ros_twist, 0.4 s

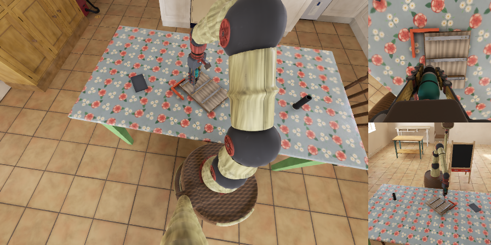R 579 -78 929, 0 0 -100, 41 -91 0, 34. Base. Camera 32 172 1623, 38 -13 -91, -31 -95 0

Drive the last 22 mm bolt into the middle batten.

twist: {linear: {x: 0.000, y: 0.000, z: 0.000}, angular: {x: 0.00, y: 0.00, z: 0.00}}
gripper: {position: 0.000}
cmd_vel: {linear: {x: 0.000, y: 0.000}, angular: {z: 0.000}}
